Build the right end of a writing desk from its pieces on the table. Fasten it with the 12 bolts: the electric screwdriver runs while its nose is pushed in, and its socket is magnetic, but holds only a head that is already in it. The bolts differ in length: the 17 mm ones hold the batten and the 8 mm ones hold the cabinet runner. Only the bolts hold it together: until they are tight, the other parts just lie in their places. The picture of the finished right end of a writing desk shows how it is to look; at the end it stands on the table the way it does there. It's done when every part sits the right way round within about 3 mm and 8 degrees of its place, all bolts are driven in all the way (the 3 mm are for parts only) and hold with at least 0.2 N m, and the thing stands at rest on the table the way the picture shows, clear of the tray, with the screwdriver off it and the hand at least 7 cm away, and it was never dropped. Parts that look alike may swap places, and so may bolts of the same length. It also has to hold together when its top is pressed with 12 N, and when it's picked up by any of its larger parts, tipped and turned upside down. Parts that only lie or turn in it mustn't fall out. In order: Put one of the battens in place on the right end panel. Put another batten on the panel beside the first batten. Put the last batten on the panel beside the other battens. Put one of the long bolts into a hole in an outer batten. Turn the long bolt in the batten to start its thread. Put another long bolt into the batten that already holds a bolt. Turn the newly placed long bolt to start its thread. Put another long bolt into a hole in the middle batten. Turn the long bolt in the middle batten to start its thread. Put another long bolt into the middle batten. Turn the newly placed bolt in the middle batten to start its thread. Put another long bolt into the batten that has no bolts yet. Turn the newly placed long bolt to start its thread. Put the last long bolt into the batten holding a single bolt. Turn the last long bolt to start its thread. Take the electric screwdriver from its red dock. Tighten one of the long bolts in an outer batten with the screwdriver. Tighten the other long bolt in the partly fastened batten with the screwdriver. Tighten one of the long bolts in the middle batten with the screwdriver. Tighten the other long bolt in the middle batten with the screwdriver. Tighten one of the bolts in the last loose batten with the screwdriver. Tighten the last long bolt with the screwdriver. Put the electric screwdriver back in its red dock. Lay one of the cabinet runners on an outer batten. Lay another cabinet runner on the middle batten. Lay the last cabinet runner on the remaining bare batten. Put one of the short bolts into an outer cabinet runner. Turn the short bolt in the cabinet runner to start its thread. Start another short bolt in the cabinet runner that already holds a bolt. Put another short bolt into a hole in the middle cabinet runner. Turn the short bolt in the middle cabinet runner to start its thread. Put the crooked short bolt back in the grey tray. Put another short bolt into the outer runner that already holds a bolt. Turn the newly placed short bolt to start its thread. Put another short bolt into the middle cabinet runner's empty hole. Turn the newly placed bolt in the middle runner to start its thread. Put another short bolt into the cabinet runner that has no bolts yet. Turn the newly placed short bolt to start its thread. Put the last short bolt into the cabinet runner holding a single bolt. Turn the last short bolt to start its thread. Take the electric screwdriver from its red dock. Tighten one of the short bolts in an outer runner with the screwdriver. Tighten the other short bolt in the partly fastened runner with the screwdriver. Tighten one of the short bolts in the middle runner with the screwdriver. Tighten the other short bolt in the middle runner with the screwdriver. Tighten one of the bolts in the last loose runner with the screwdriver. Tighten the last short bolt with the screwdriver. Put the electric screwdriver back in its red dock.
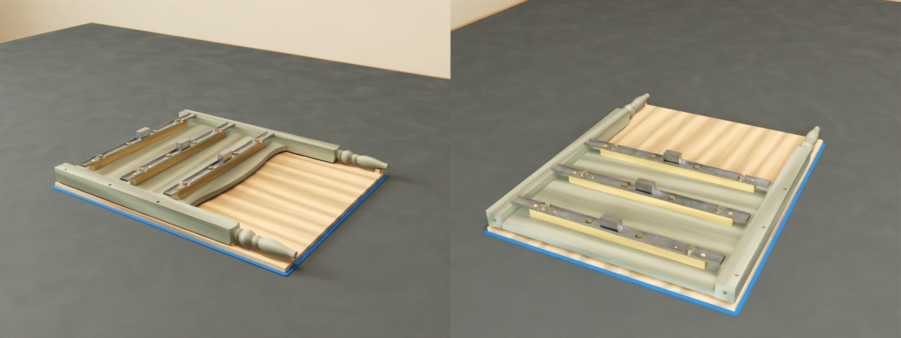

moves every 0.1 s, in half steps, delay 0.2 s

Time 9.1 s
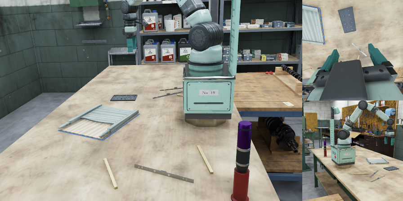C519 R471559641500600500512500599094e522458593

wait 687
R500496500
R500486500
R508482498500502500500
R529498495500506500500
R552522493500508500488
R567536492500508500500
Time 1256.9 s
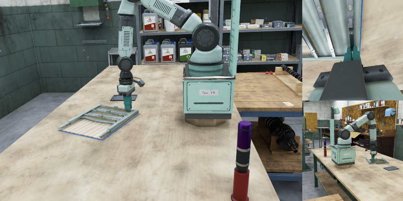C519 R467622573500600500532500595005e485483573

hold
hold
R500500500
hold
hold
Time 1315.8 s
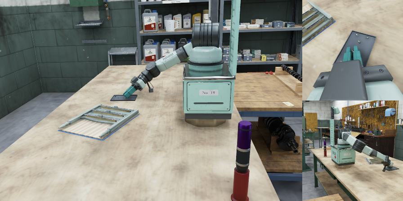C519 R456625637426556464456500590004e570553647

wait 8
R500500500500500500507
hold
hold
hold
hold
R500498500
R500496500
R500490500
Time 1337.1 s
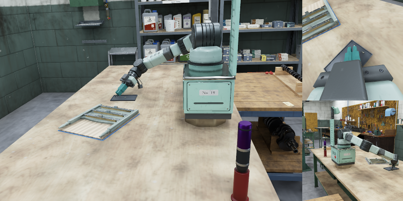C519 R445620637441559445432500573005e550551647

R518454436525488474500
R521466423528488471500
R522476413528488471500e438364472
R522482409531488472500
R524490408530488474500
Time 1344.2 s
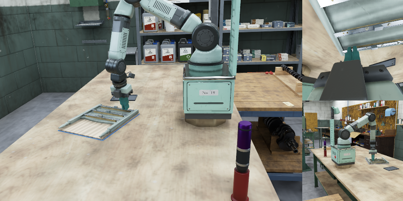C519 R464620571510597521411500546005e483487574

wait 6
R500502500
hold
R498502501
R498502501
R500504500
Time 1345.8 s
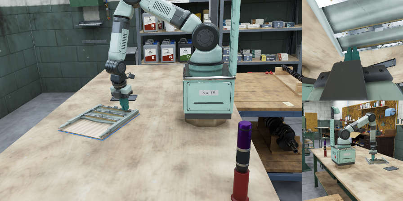C519 R464621571510597521411500546005e482487574

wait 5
R502500499
R505498497
R507498496
hold
R503500501
R501502502
hold
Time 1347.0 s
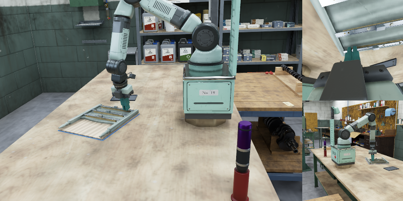C519 R465621571510597521411500546005e483487573

R498504501
R498504501
R499504498
hold
R500504500
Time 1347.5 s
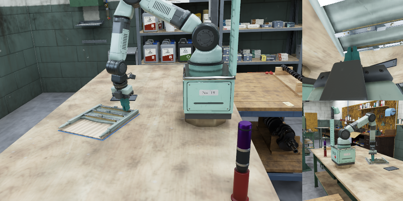C519 R465621571511597521411500546005e482488573

hold
hold
R500500500
hold
hold
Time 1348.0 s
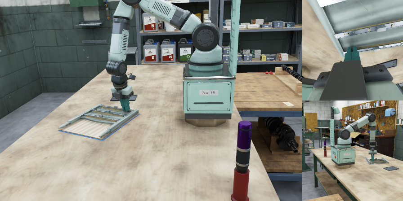C519 R465622571511597521411500546005e482488573

hold
hold
hold
hold
hold
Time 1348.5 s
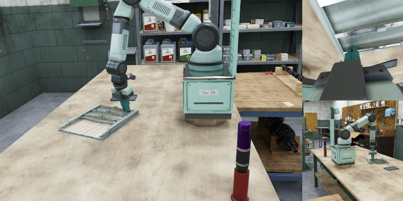C519 R465622571510597521411500546005e482488573

hold
R502498499
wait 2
R500502500
R500504500
hold
R501502502
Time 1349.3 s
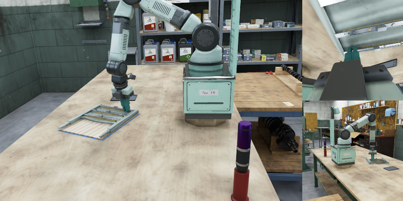C519 R465622571511597521411500546005e482488573

R500500500
hold
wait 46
R500500500500500500514
R500500500500500500509
hold
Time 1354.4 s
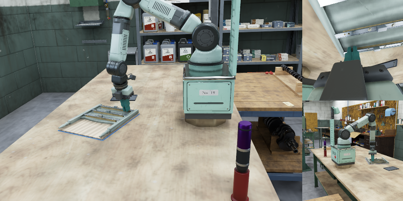C519 R465622571510597521411500546005e482488573

hold
hold
hold
hold
hold
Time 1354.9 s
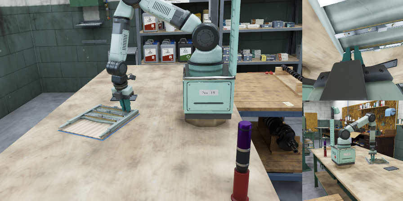C519 R465622571510597521411500546014e482488573

hold
hold
hold
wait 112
R501500502498500501505
R501498502495500503500
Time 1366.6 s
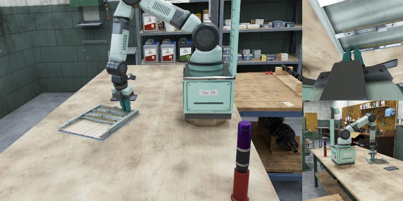C519 R465622571510597521411500546014e482488573

R499496503491500504500
R500496504484500508500
R503496505478498511500
R504498505478486511500
R504498505482468509500
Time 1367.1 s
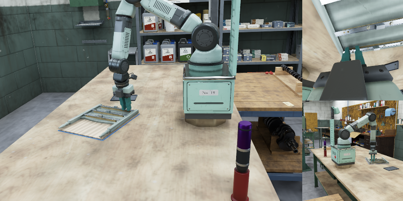C519 R465621572504600508410500544019e485486580

R505498506487446504500
R504500507494426501500
R503500505498414501500
R501500502500410500500
R501502502500412500500
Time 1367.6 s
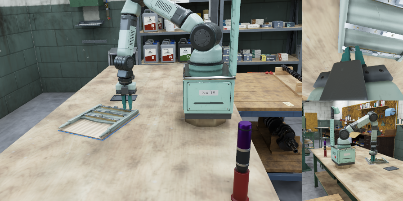C519 R466621573500600500400500493019e489486591

R500502500500420500500
R500502500500438500500
R500502500500458500500e505510520
R500502500500478500500
hold
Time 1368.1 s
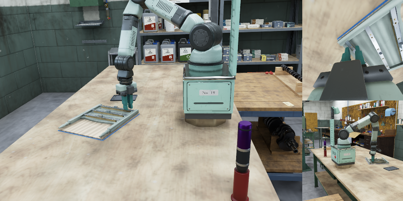C519 R466622573500600500426500433019e491489598

hold
hold
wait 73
R500498500500500500497
R500500500
hold
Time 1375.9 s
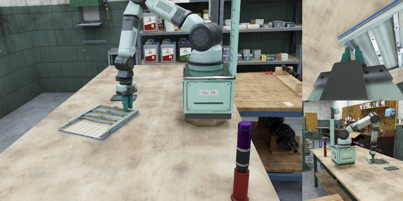C519 R466622573500600500427500432019e491489598

R501502502500500500495
R499502503
hold
hold
hold
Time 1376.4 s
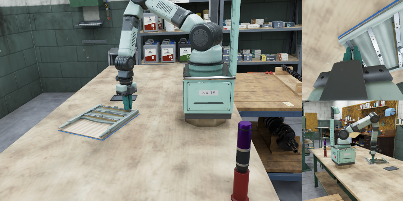C519 R466622574500600500427500432011e491489599

hold
hold
hold
hold
hold
hold
hold
hold
R499502498
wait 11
R499500498
hold
R497498499
hold
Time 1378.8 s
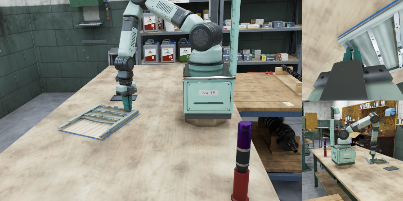C519 R466622573500600500427500432011e491490598

hold
hold
R501498497
hold
hold
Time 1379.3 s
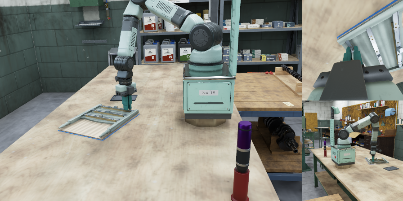C519 R466622573500600500427500432011e491489598

hold
hold
hold
hold
hold
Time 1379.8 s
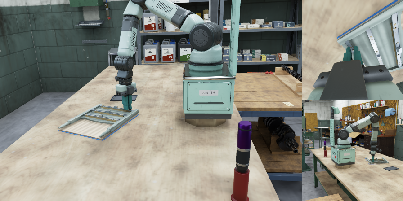C519 R466622573500600500427500432011e491489598

hold
hold
hold
hold
hold
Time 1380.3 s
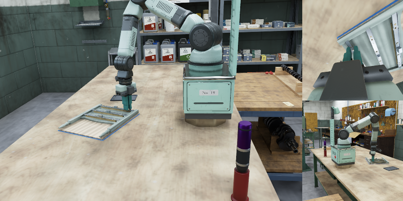C519 R466622573500600500427500432011e491489598

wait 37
R500500500500500500505
hold
hold
hold
hold
R501500502
hold
hold
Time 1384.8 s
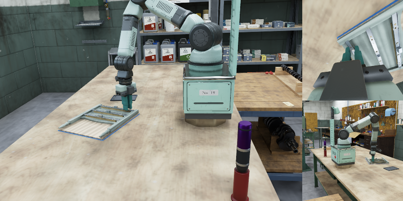C519 R466622573500600500427500432016e491489598

hold
hold
hold
hold
hold
hold
hold
hold
hold
R500502500
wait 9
R498498501
hold
hold
